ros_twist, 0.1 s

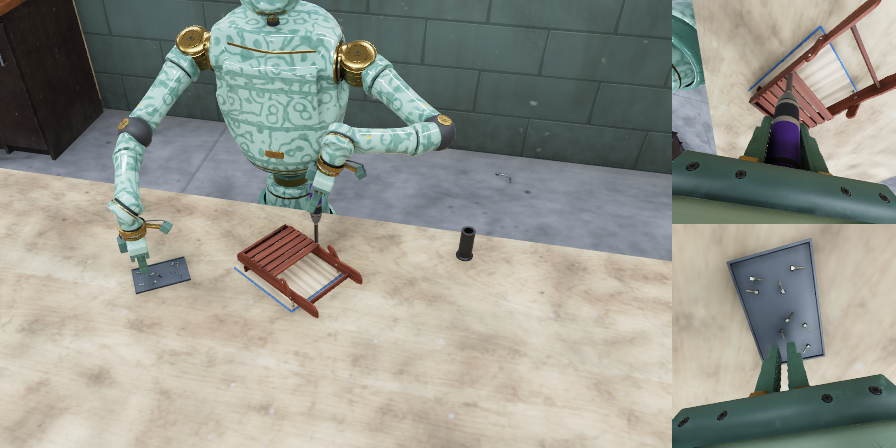R 593 -245 40, 0 0 -100, 83 56 0, 9. L 430 191 207, 4 -35 -94, 100 8 1, 32. Base. Camera 1659 533 1214, -74 -17 -65, -22 98 0

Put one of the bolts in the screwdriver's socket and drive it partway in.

right_twist: {linear: {x: 0.000, y: 0.000, z: 0.000}, angular: {x: 0.00, y: 0.00, z: 0.00}}
right_gripper: {position: 0.010}
left_twist: {linear: {x: 0.000, y: 0.000, z: 0.000}, angular: {x: 0.00, y: 0.00, z: 0.00}}
left_gripper: {position: 0.000}
cmd_vel: {linear: {x: 0.000, y: 0.000}, angular: {z: 0.00}}
